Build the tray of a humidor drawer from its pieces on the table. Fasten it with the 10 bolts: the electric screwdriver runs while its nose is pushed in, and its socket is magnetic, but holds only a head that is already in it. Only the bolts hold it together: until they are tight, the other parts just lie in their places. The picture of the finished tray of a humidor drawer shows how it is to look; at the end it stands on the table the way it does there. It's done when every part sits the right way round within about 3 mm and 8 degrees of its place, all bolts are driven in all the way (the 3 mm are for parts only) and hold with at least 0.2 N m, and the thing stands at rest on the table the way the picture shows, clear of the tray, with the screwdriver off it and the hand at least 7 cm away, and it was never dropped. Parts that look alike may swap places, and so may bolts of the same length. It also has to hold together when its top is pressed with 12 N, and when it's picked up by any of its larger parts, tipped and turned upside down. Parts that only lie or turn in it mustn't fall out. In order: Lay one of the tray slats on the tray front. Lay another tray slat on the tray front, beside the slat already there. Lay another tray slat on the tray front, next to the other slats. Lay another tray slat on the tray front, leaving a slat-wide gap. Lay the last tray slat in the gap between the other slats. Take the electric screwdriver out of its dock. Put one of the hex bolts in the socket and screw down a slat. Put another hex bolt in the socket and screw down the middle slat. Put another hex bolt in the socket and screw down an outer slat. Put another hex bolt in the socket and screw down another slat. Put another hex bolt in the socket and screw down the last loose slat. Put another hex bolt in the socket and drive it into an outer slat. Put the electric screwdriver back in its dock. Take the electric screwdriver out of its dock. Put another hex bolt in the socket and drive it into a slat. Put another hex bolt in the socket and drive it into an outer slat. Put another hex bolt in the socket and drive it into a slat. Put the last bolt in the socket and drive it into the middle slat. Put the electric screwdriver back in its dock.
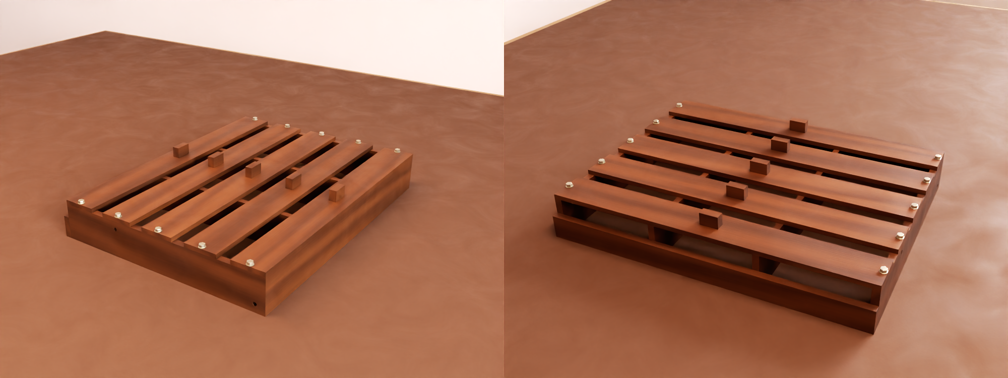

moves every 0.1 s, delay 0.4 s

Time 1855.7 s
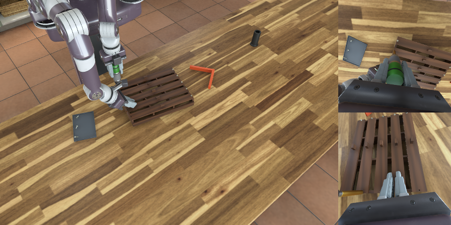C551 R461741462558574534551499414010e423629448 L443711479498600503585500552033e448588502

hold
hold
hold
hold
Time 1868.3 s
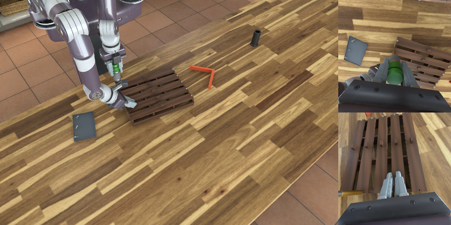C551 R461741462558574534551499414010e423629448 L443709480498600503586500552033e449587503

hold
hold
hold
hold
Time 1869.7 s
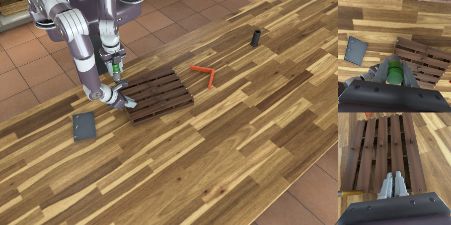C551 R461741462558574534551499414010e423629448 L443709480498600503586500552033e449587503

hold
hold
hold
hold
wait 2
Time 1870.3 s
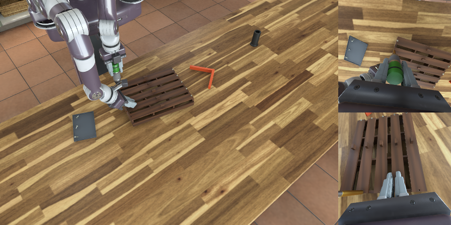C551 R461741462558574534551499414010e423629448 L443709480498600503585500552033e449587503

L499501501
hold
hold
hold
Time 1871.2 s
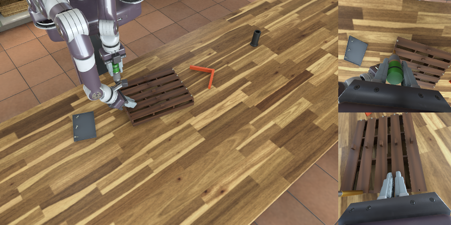C551 R461741462558574534551499414010e423629448 L443709479498600503586500552033e449587503

hold
hold
L501499501
hold
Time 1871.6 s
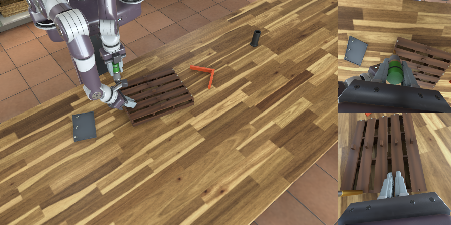C551 R461741462558574534551500414010e423629448 L444708480498600503586501552033e449586503

hold
hold
hold
hold
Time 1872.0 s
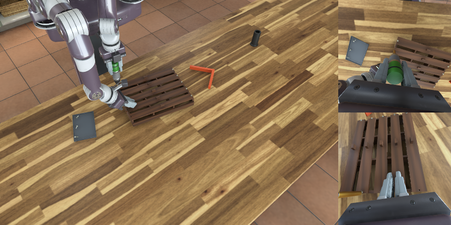C551 R461741462558574534551499414010e423629448 L443707480497600503586501552033e449585504

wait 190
L501498501
hold
hold
L501499501
L501500501
L500501501
L500501501
L500501501
L500502500
L500501500
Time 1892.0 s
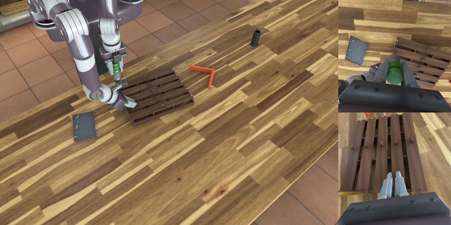C551 R461741462558574534551499414010e423629448 L444707480497600503586501552033e449586504

L500502500
L500503500
hold
hold
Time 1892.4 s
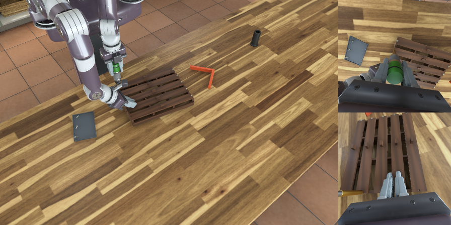C551 R461741462558574534551499414010e423629448 L444708480497600503586501552033e449586503

hold
hold
hold
hold
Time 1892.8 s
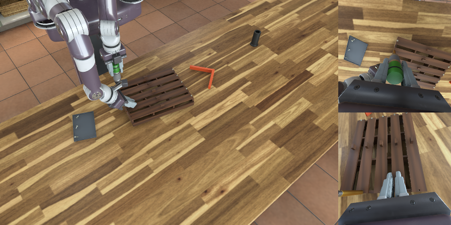C551 R461741462558574534551499414010e423629448 L444709479497600503585501553033e449587503

hold
hold
hold
L500500501
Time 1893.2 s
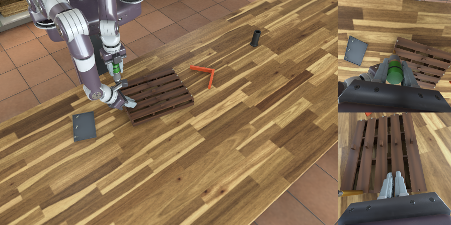C551 R461741462558574534551499414010e423629448 L444709479497600503586501552033e449587503

L500498501
L500495501
L500494500
L499492500
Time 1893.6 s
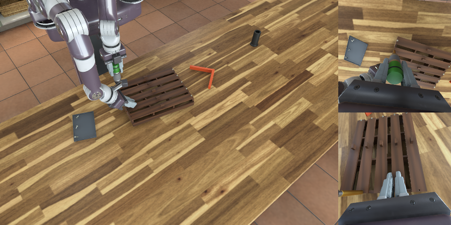C551 R461741462558574534551499414010e423629448 L444709479497600503586501552034e449587503

L499492500
L500494501
L501495501
L500496501
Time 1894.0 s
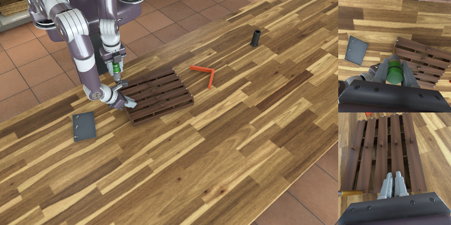C551 R461741462558574534551499414010e423629448 L444708479497600503586501552034e449586504

L500497501
hold
hold
hold
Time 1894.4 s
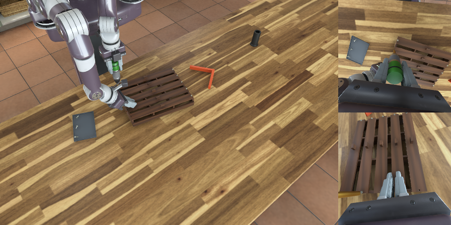C551 R461741462558574534551499414010e423629448 L444705479497600503586501552034e449584505

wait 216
L500498501
R500501502 L501494501
R500498502 L501488501
R500492502 L501482500499500501500
R499485501499499500500 L501479500497500503500
R490484498496497502500 L501482498494501507500
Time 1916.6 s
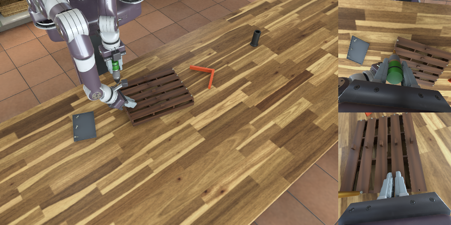C551 R461741462558574534551499414010e423629448 L443705479497600503586501552034e449584505

R480488494493495504500 L501488496491502511500
R468496489490492505500 L503494494490501514500
R459503485487489507500 L504498494489501515500
R455505481486488509500 L504500493487501514500
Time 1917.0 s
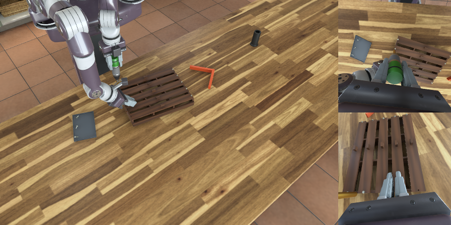C551 R461738462557575534552499415010e423626449 L444698479495600501585504552034e451579510

R454504479486487510500 L504502493487501514500
R455503480486486510500 L503502493487501515500
R455502481486485511500 L502503491487501515500
R455502481487485512500 L502505491487501514500
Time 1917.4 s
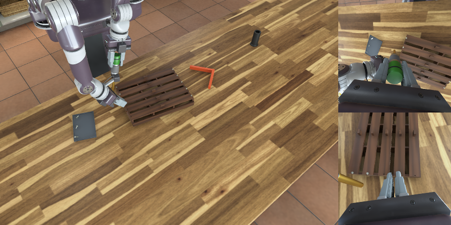C551 R449736457548583528561491422010e417619447 L445696476476596487583528548034e459578515

R454502480488485512500 L502505492488501513500
R453502479489485512500 L501504494490500510500
R453502479490485513500 L500502496494500506500
R456503482491486512500 L500500499497500503500
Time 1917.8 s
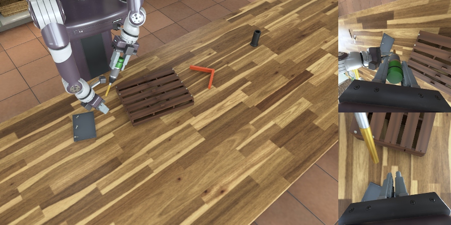C551 R429737448531593518577486438010e408614444 L446697472456584469575554538033e466586519

R463506486492488511500
R474512492494491508500
R486516497497495505500
R494515499
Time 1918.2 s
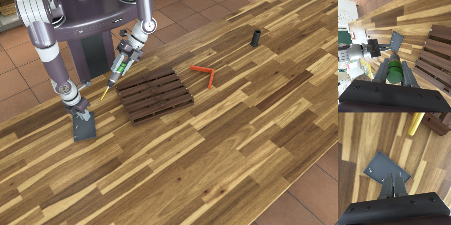C551 R410738438513599508591492459010e400612442 L447699469444572459567569529033e472593518

R498510500
R500505501499500501500
hold
R500499501
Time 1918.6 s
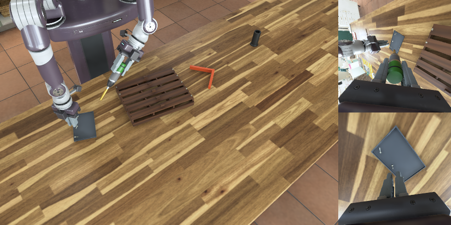C551 R398743434501600501596499472010e395616442 L447699469444571458566569529033e472594518

hold
hold
hold
hold
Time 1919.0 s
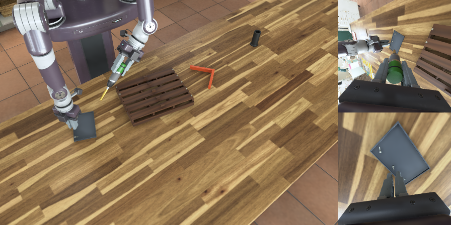C551 R398746433500600500596500472010e396619443 L447699469444571458566569529033e472594518

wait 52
R500499501500500500497
R500501501
R500505501
R499508501500499500500
R499511501
R500510502
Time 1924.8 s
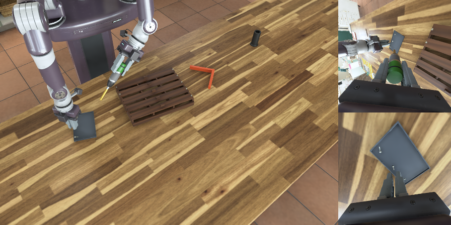C551 R398746433500600500596500472010e396620442 L447699469444571458566569529033e472594518

R501506502
R501503504500496499500 L500498501499500501500
R502499506500491499500
R503498508499486500500
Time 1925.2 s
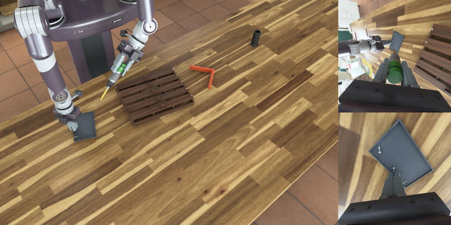C551 R398750433500600500596500473004e395623442 L447699469444571458566569529033e472594518

R504499510499480500500
R503500510500481500500
R502499509500484500504
R502498505500490500500 L500499501
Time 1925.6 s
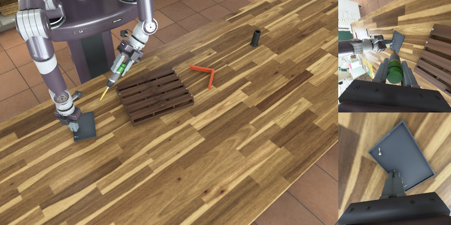C551 R398752434501600501597500477004e395625443 L447699469443571458566570528033e472594518

hold
R500500500
R500501500
hold
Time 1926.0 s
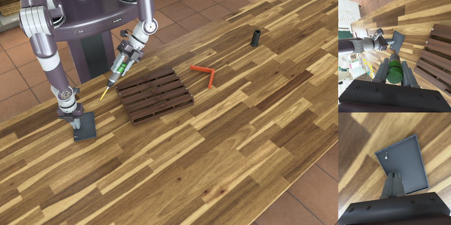C551 R399752438500600500600500506006e397625447 L447699469443571458566570528033e472594518

R500500501500500500504
R500500501500500500504
R499500502500500500504
R499500502500500500497
